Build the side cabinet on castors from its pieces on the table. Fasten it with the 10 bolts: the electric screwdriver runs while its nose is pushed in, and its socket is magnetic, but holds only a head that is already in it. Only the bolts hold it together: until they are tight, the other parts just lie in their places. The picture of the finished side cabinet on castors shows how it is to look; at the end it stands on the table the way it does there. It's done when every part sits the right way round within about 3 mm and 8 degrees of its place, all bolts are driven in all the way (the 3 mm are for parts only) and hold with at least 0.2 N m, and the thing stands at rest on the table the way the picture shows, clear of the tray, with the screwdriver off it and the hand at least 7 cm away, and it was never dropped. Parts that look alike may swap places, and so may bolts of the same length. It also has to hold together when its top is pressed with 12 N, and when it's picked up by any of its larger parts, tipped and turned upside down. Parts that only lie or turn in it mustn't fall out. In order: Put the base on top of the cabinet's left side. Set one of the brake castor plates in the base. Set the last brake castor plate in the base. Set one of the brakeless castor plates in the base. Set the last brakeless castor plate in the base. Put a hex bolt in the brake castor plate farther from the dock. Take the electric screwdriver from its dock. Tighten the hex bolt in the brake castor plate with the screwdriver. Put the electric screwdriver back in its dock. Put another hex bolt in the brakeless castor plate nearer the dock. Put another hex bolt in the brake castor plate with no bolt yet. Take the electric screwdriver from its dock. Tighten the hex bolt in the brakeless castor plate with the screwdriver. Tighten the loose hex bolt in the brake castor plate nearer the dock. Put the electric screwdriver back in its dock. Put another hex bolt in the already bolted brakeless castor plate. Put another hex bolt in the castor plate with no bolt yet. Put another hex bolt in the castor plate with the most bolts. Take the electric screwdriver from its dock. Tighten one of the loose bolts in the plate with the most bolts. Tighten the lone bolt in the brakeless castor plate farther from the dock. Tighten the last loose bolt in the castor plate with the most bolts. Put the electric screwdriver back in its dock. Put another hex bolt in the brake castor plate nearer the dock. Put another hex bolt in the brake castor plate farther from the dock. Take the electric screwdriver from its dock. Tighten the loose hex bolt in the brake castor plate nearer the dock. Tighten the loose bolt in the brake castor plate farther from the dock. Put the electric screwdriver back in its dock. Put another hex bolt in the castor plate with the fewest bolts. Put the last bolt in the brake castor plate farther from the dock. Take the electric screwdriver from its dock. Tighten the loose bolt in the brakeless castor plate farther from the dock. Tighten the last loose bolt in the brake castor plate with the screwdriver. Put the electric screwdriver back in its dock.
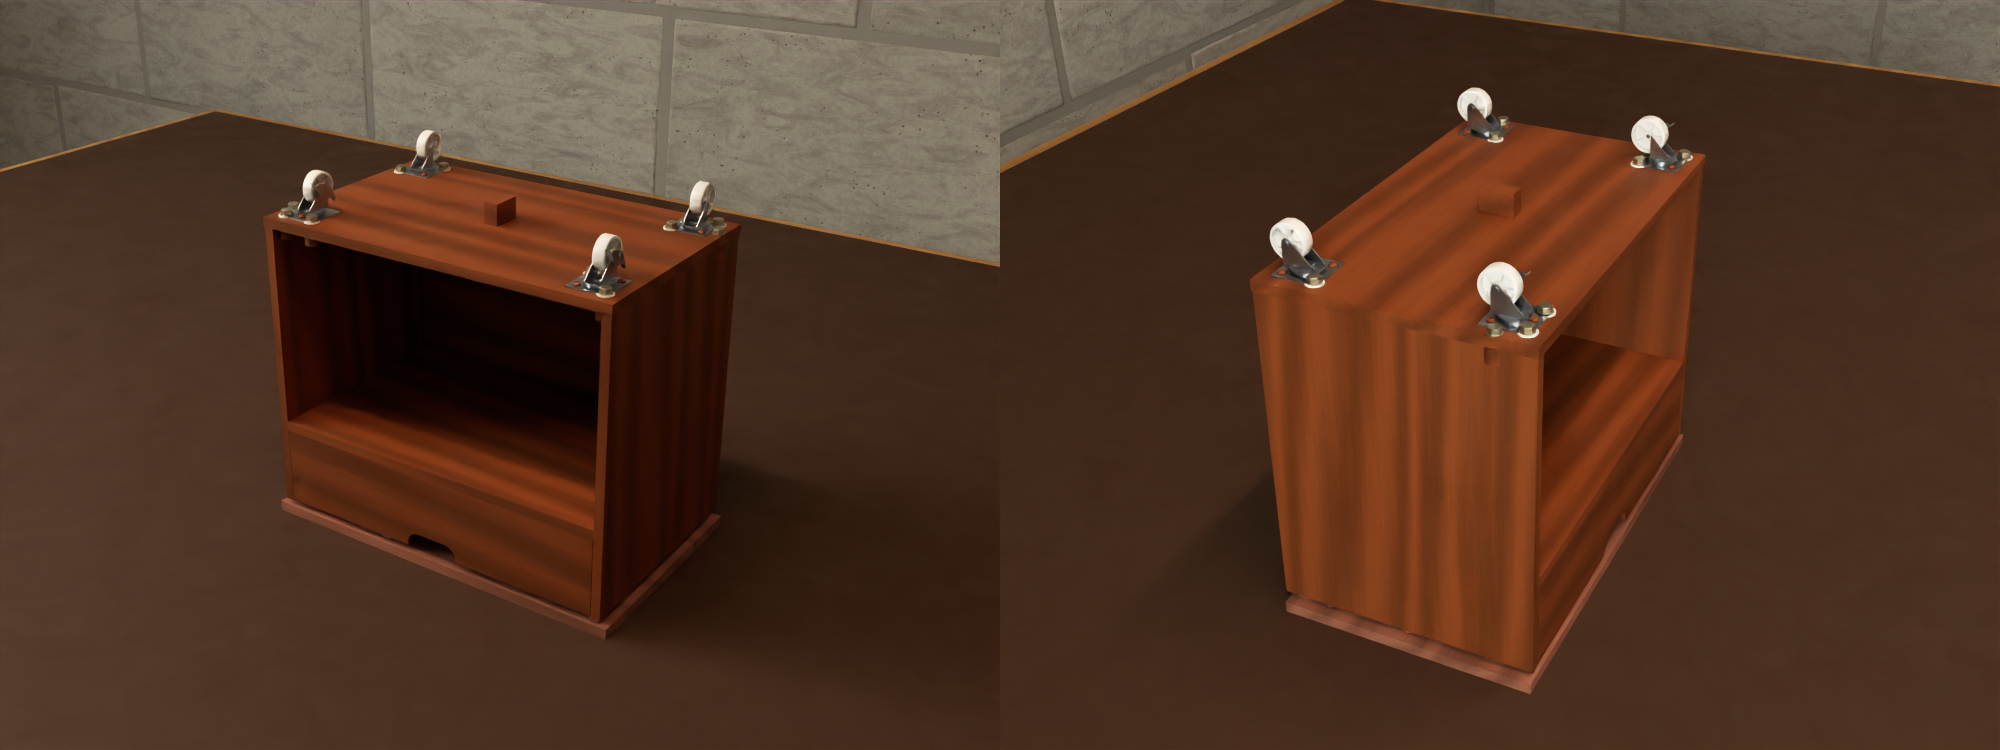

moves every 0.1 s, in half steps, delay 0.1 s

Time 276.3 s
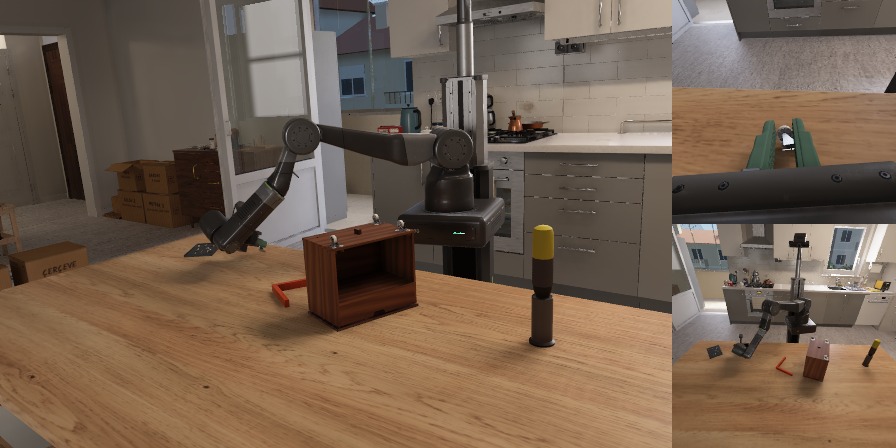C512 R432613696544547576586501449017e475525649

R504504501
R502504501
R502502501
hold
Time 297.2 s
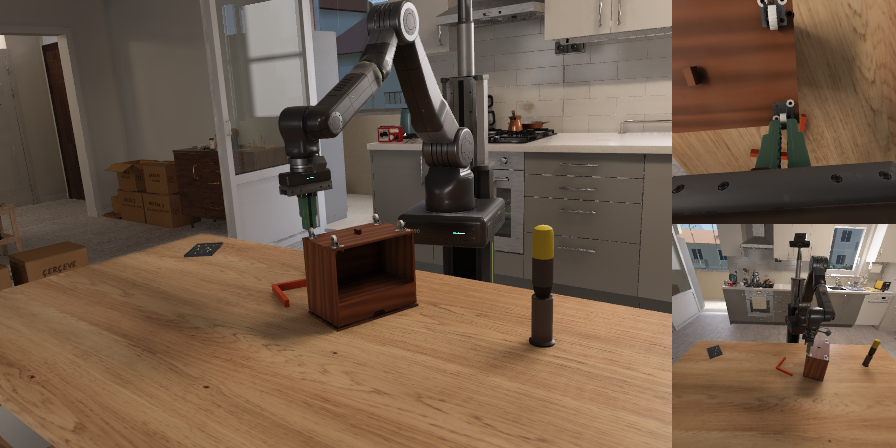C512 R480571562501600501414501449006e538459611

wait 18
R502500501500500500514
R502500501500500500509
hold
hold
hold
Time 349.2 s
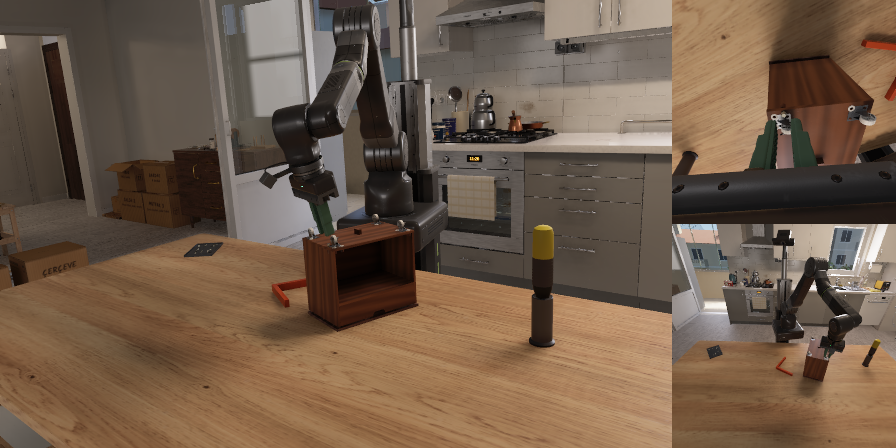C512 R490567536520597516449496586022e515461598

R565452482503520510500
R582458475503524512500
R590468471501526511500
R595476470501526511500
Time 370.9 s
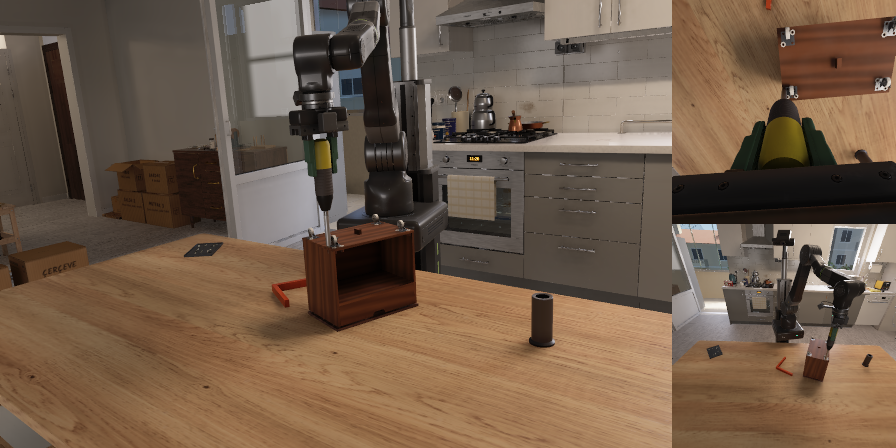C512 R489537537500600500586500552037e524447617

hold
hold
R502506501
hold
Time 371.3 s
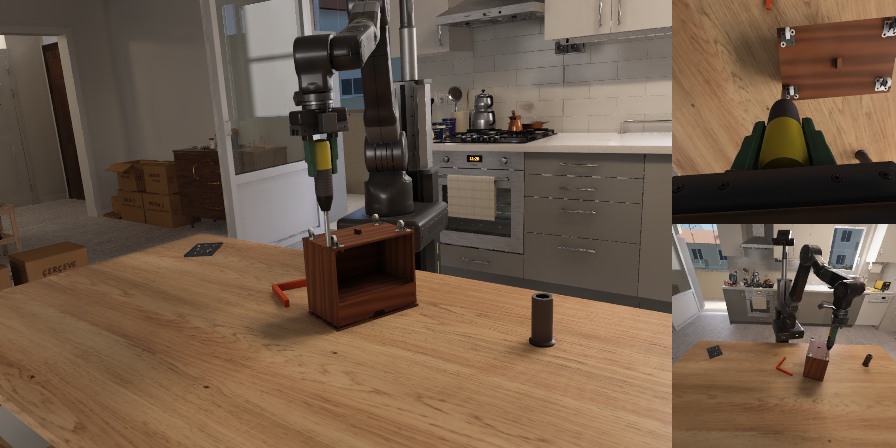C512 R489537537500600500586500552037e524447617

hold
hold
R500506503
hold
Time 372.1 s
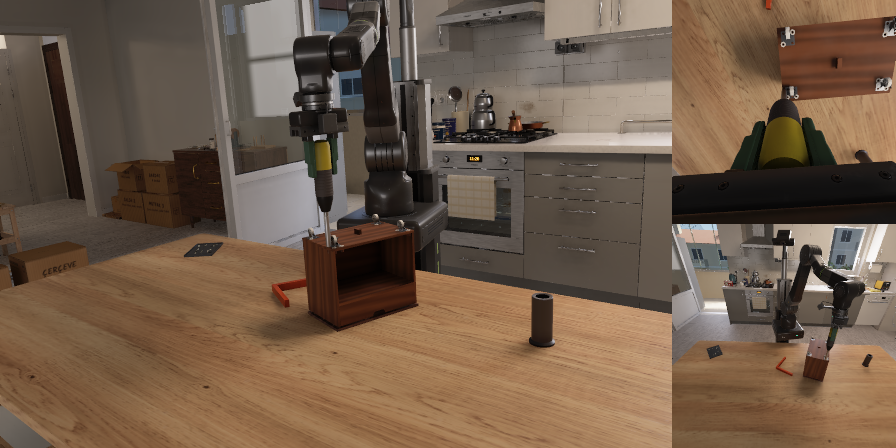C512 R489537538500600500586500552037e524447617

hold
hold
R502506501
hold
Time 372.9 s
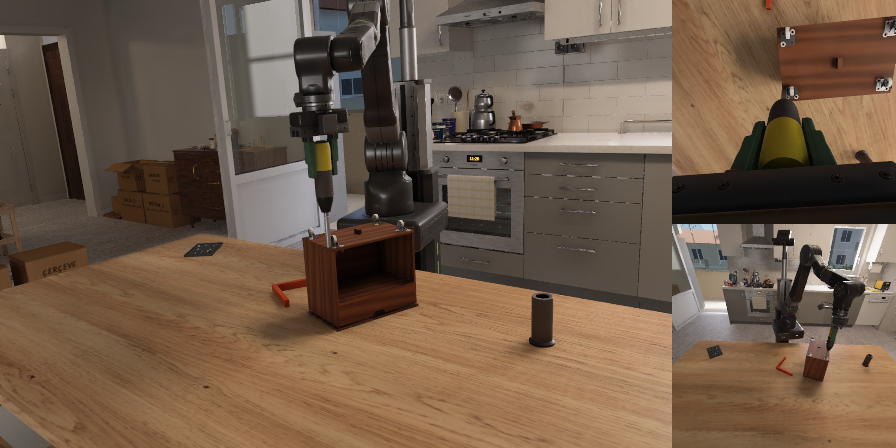C512 R489538537500600500585500552037e524447617

hold
R502506501
hold
R502508501
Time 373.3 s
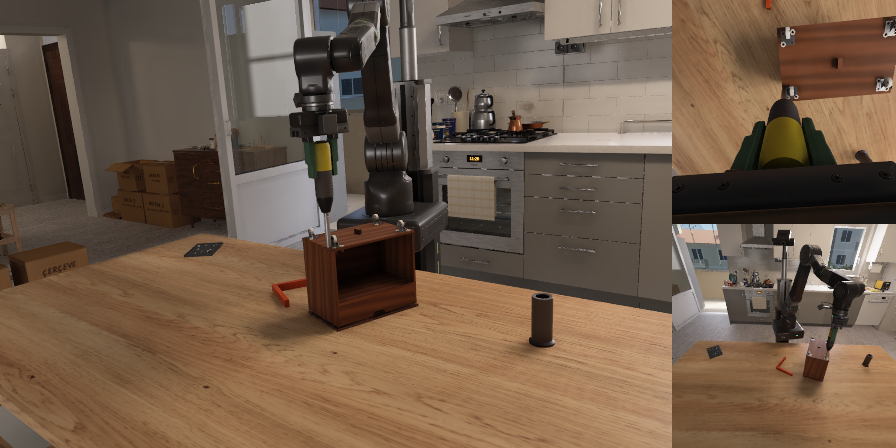C512 R489538537500600500586500552037e524447617

hold
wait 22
R502506501
R502504501
R502500501500498500500
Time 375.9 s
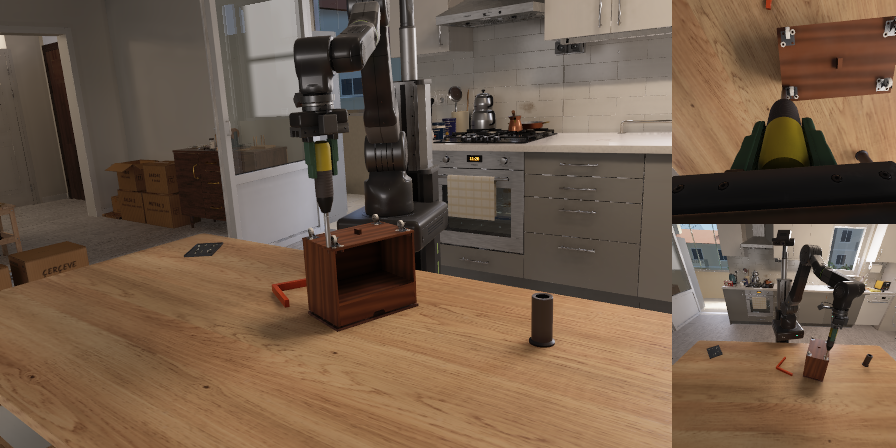C512 R489538537500600500586500552037e524447617

R502496501500496500500
R500496503500494500500
R500498503500492500500
R500498503
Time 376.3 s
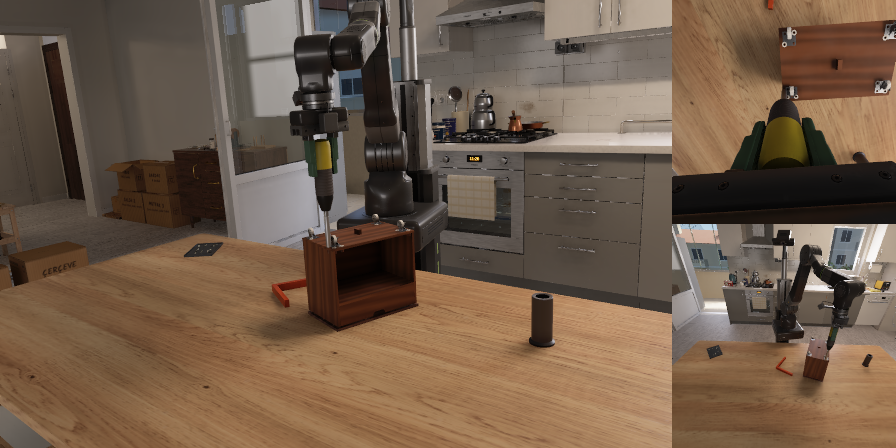C512 R489537537500600500584500555037e524447617

hold
R500498503
hold
hold
R500496503
hold
R500494503
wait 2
R500492503
hold
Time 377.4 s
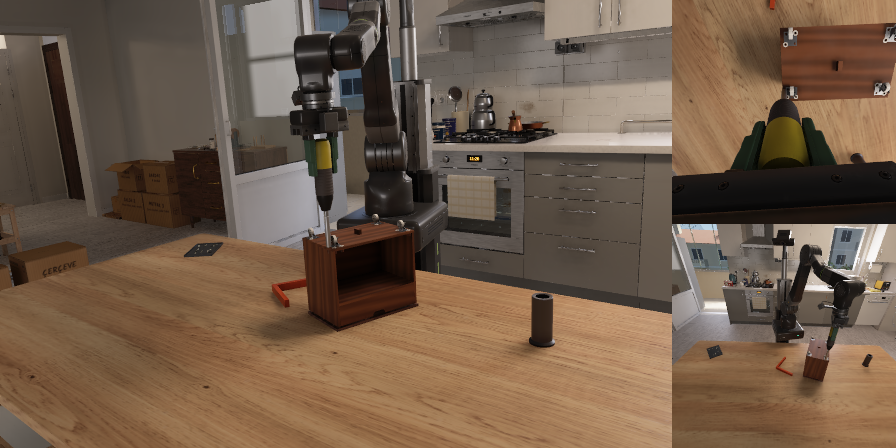C512 R489537537500600500583500556037e524447617

R499492502
R499492502
R500492503
hold
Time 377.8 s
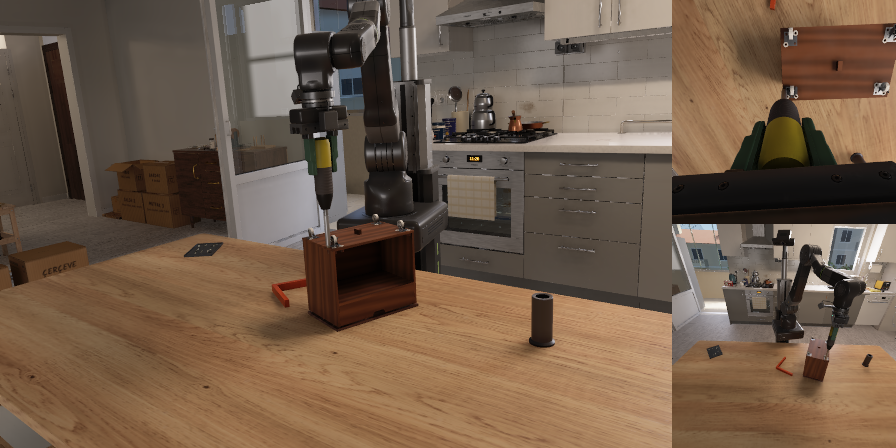C512 R489536537500600500583500556037e524447617

hold
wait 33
R500494503
R502482501
R502464501498498499500
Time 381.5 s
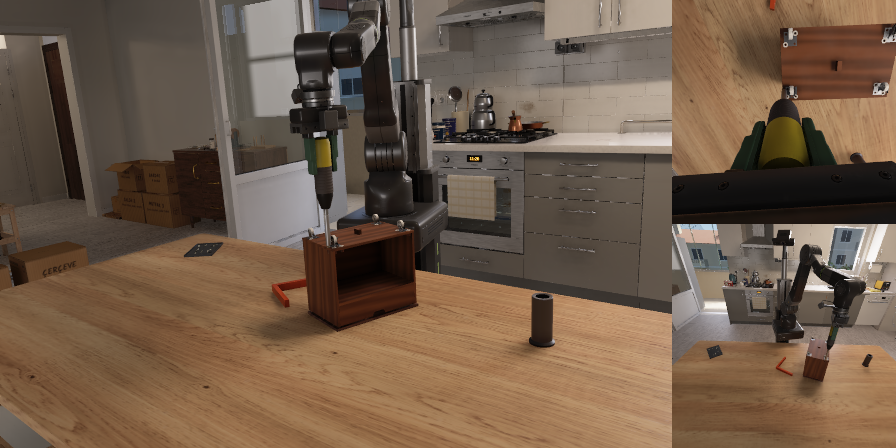C512 R489536537500600500583500556037e524447617

R521452496498490499500
R543448487500478500500
R566460477500470500500
R579476473500466500500
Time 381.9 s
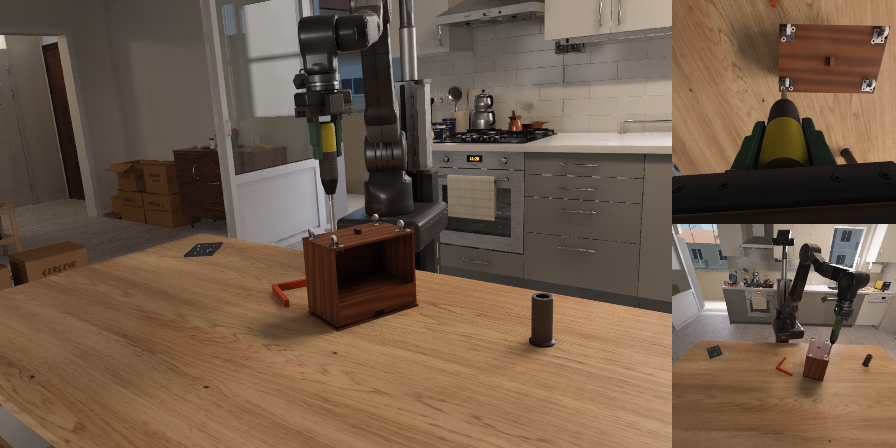C512 R494527536500600500578500563037e526445619

R588488472500464500500
R590494471500464500500
R589498473500464500500
R589500473500466497500
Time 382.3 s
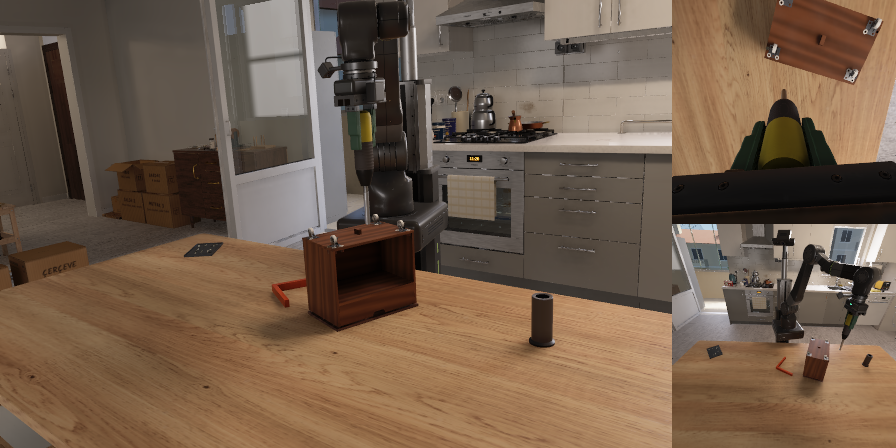C512 R513524529500600500558500581037e533446617

R589502473500466497500
R589506473498464499500
R589508473498464499500
R586508473500466500500
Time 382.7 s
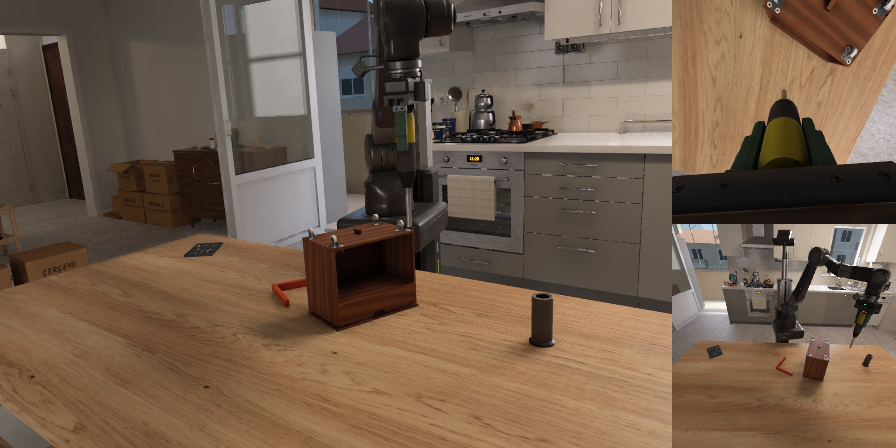C512 R533526522500600500534500594037e540449612

R586512473500466500500
R586516473498464499500
R586518473498464499500
R584518474500466500500
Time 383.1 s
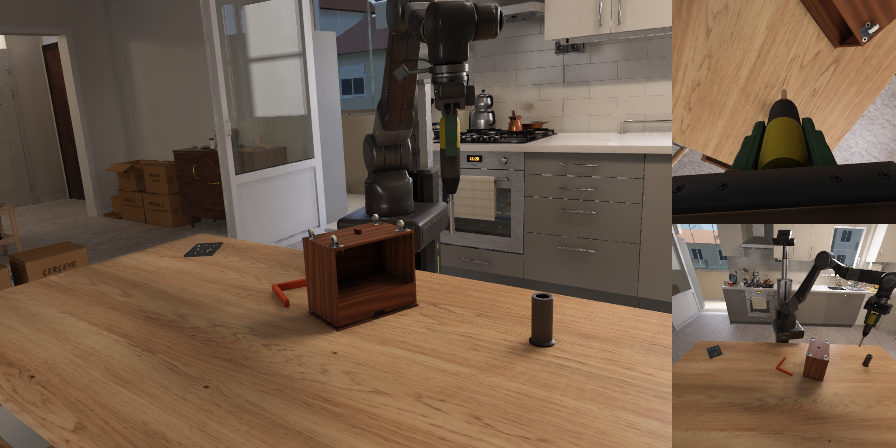C512 R553529515500600500508500600037e548453606

R584522474501466498500
R584528474500464497500
R581534474498464499500
R577540476498466499500
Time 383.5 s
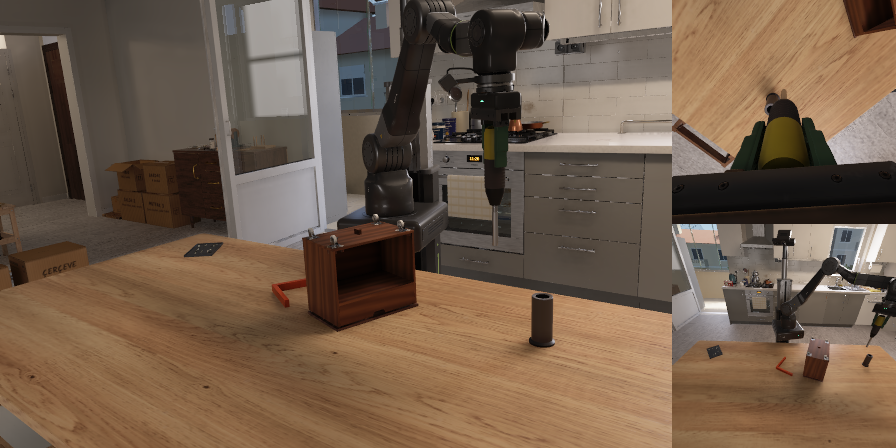C512 R572536509501600501481499598037e558461599

R567550479498466499500
R558560481498464499500
R537574488500470500500
R518586496500478500500
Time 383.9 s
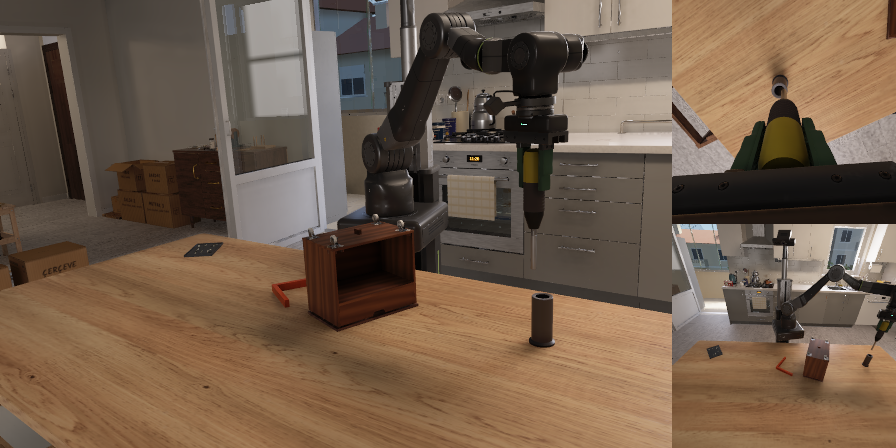C512 R587548503501600500455500589037e567470592

R503588502500488500500
R499580504
R499566504
R500552503
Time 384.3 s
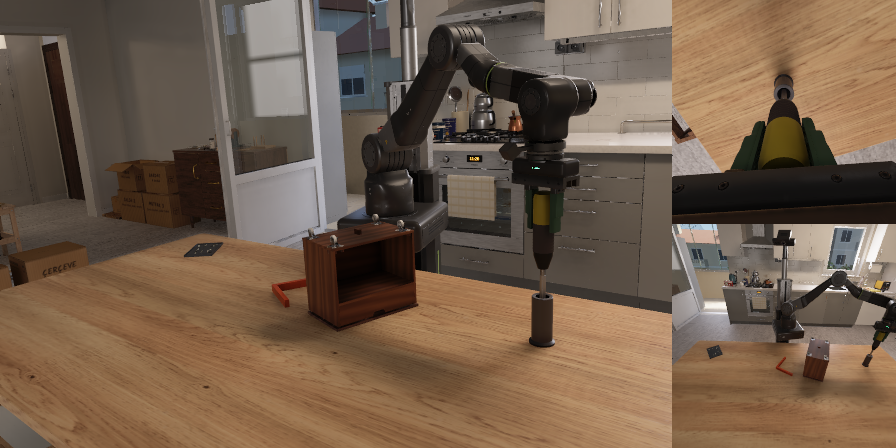C512 R590567502500600501446500584037e570477587

R499536502
R499526502
R498510503
R499500504
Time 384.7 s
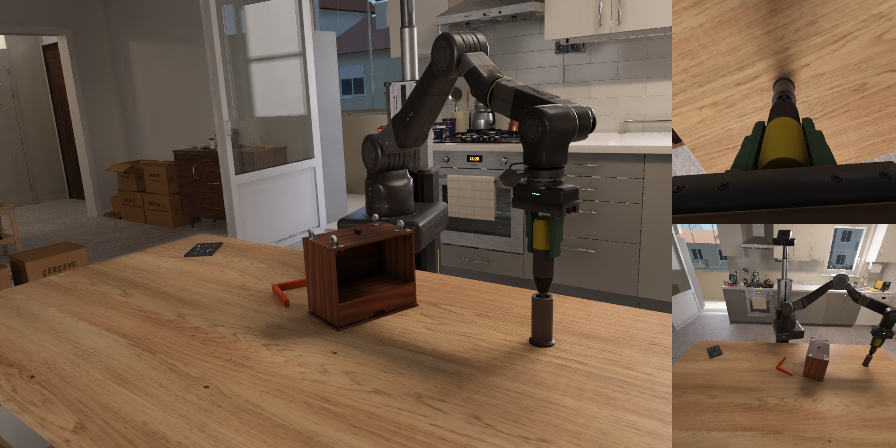C512 R590577502500600501446500584037e571481585

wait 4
R499496502
hold
R499498502
hold
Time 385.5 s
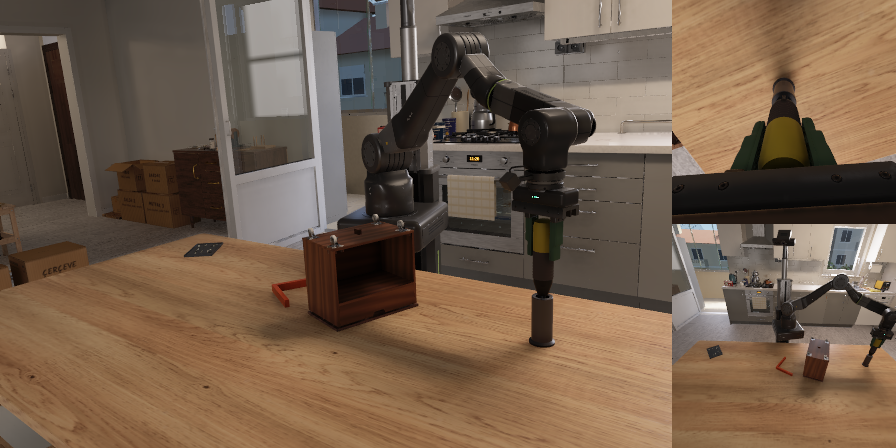C512 R590578502500600501446500584037e571481585

R499498502
R498498503
R499500504
hold
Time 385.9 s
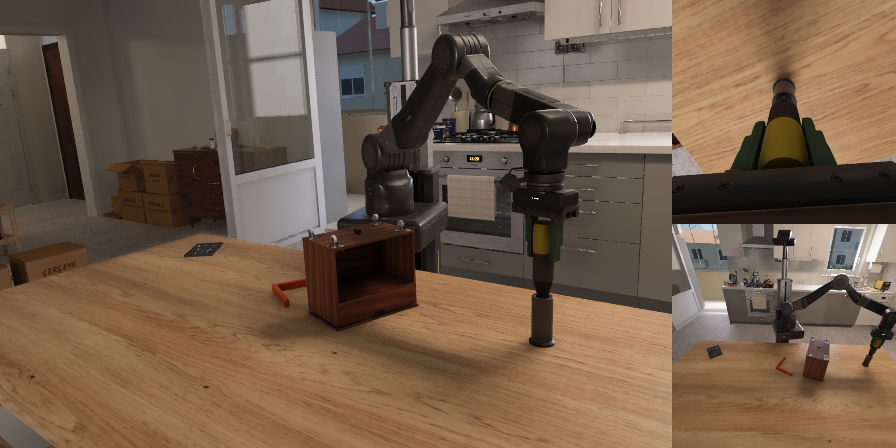C512 R590579502500600501446500584037e571482585

R500500503
R499500502
R499502502
R499502502
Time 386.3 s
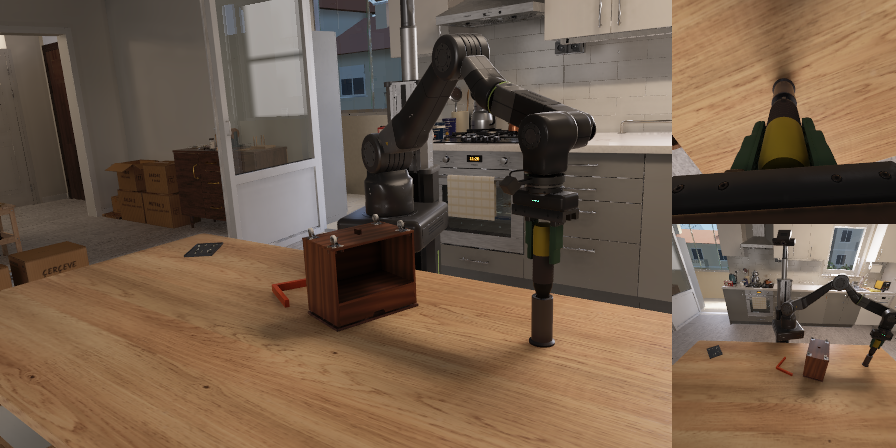C512 R590580502500600501446500584037e571482584

R499500504
R499498504
R500498503
hold
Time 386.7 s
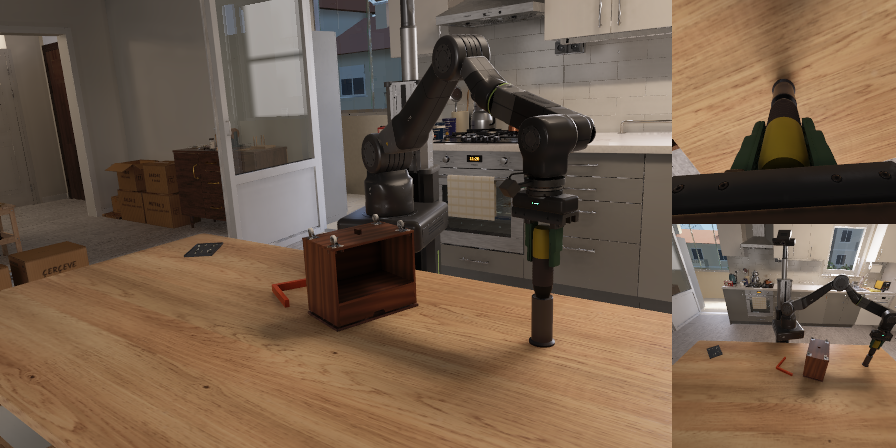C512 R590581502500600501446500584037e571482584

hold
hold
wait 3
R500500503500500497520
hold
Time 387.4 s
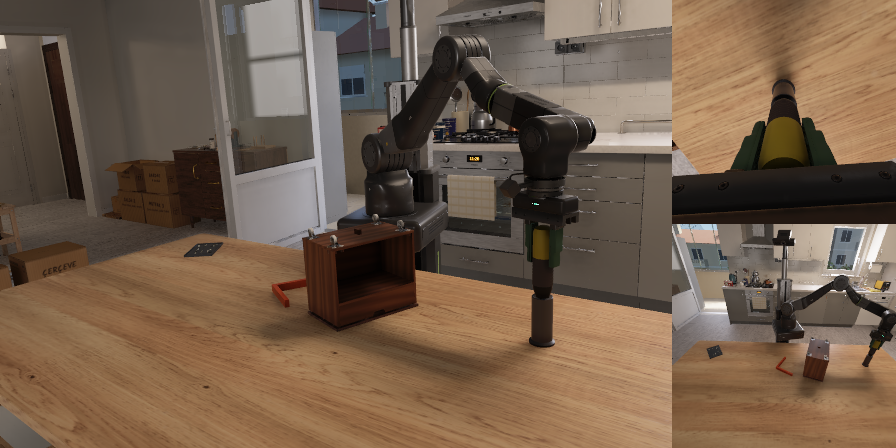C512 R590581502500600501446499584037e571483584

hold
hold
hold
hold
